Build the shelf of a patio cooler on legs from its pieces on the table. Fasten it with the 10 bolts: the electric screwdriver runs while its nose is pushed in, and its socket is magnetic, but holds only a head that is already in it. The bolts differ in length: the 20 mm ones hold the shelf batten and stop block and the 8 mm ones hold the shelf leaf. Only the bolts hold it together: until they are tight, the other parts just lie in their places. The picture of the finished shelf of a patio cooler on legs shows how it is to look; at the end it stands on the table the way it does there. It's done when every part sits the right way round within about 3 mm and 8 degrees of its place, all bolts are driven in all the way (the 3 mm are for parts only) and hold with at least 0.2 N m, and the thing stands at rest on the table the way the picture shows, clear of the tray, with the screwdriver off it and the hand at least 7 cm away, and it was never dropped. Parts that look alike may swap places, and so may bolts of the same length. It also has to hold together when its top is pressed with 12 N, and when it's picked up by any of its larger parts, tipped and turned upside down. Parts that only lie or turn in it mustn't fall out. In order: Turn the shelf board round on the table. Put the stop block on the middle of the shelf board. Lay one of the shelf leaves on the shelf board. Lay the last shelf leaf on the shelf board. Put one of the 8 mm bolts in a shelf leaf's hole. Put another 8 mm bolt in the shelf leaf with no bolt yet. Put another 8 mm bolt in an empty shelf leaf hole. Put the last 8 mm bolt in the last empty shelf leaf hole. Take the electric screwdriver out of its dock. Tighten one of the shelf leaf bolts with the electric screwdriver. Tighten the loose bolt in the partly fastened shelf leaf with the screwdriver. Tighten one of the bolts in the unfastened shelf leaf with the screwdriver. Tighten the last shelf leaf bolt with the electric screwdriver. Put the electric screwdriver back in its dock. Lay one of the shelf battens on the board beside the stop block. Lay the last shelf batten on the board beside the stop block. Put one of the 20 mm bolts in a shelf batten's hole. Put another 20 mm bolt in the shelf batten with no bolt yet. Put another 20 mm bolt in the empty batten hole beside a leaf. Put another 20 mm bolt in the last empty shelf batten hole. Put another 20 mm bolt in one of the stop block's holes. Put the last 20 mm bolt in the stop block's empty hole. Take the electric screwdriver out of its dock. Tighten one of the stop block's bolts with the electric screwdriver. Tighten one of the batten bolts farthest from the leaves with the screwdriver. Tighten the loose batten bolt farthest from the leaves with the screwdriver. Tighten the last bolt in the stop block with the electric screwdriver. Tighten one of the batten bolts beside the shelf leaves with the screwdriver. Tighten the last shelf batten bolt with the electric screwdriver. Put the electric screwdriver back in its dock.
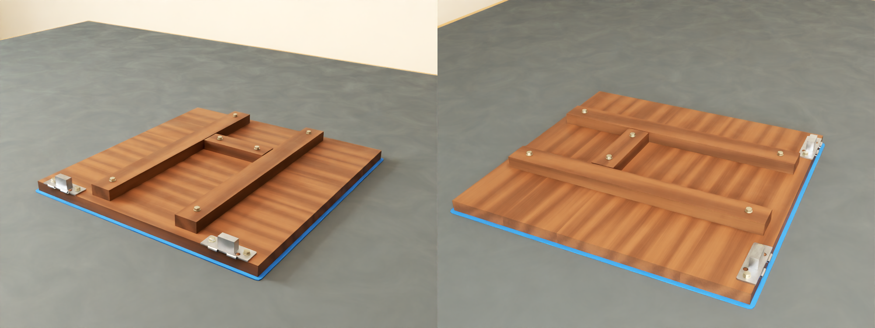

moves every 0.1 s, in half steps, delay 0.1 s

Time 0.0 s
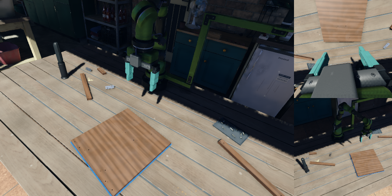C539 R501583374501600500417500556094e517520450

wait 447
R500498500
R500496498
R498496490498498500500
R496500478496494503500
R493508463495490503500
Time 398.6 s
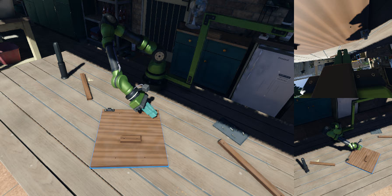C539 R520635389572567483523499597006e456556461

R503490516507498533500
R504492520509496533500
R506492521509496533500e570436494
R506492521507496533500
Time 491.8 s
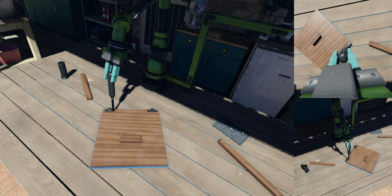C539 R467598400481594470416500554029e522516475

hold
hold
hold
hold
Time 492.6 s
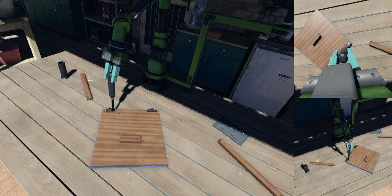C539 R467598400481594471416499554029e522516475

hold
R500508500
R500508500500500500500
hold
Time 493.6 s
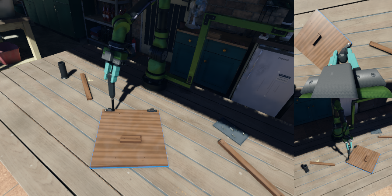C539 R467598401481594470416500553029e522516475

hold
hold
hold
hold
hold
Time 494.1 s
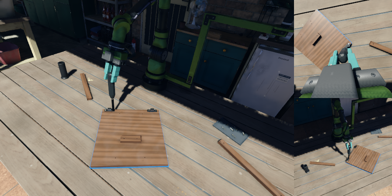C539 R467598401481594470416500553029e522516475

hold
hold
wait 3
R500506500
R500500500
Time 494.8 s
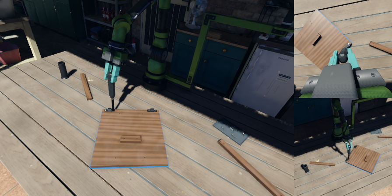C539 R467598401481594470416500553029e522516475

R500490500
R500478500
R496462499
R487456498
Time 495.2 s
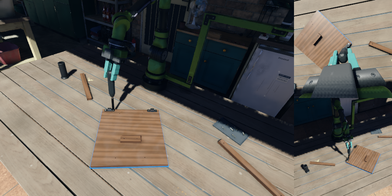C539 R467596400481593470416500554029e523516475

R477462496
R471474496
R466486494
R468496494
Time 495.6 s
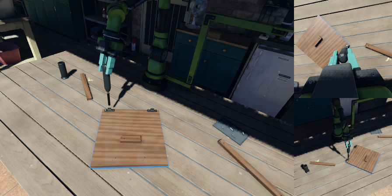C539 R461588400481593470415500553029e522516475

R475504497
R487506498
R496504499
hold
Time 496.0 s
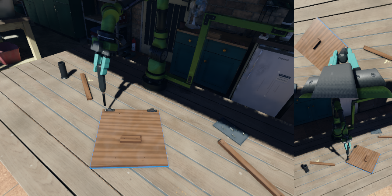C539 R457589399481593470416500553029e519516472

hold
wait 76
R500504500
R500510500
R500520502
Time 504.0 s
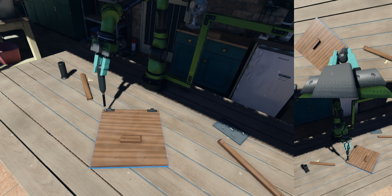C539 R457590399481593470415500553029e519516471

R501526504
R500522502
R502514500
R502510500
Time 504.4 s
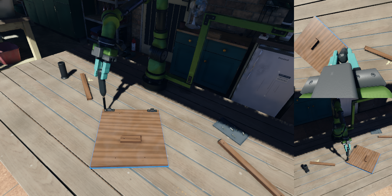C539 R457595399481593470416500554029e519516471

R500506498
hold
hold
hold
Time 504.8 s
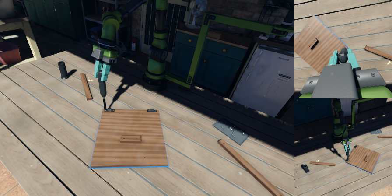C539 R457596399481594471416499554029e518516470

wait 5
R500500502
hold
R503500504
R503500505
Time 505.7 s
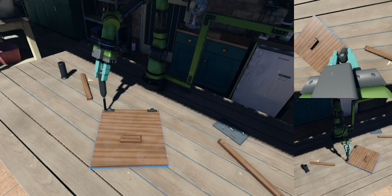C539 R457596399481593470415500553029e518516470

R501500506
R501498506
R501498506
hold
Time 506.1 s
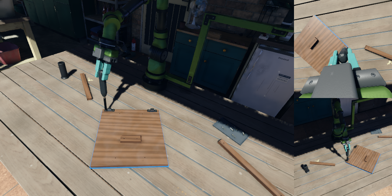C539 R457596400481593470416500554029e519516471

R500500500
R499500496
R499500494
hold
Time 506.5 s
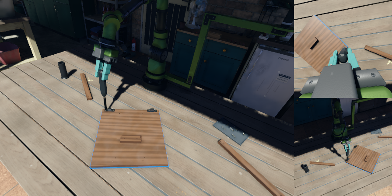C539 R457596400481593470416500554029e519516471

hold
hold
hold
hold
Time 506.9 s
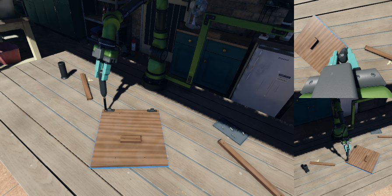C539 R457596400481593470416500553029e519516471

hold
hold
R500500500
R500506500
R498510500
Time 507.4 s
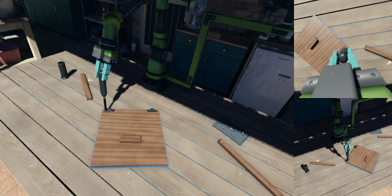C539 R457596400481593470416500554029e519516471

R498512500
hold
hold
R500508502
hold
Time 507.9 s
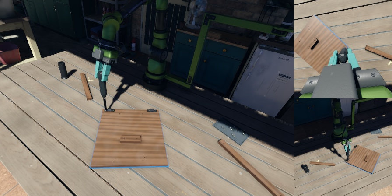C539 R457597399481593470416500554029e518516470

R500510502
hold
hold
hold
R500510500
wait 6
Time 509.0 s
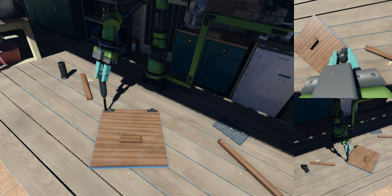C539 R457597399481593470416500554029e518516470

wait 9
R498508502
hold
hold
R500510500
hold
hold
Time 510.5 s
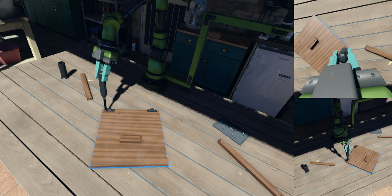C539 R457597399481593470416500554029e518516470

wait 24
R500508502
R500502502
R500498502
hold
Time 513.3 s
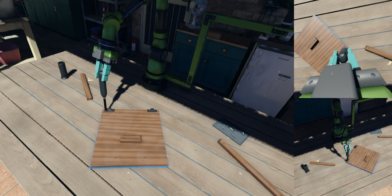C539 R457597400481593470416500554029e518516470

hold
R500504500
hold
hold
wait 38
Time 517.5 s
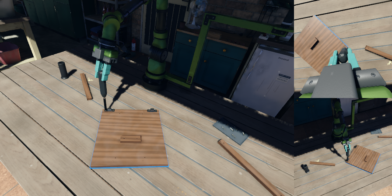C539 R457596399481593470416500554029e518516470

hold
hold
hold
hold
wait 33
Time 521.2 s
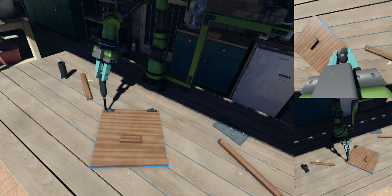C539 R457596399481593470416500554029e518516470

hold
hold
hold
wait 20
R500500502
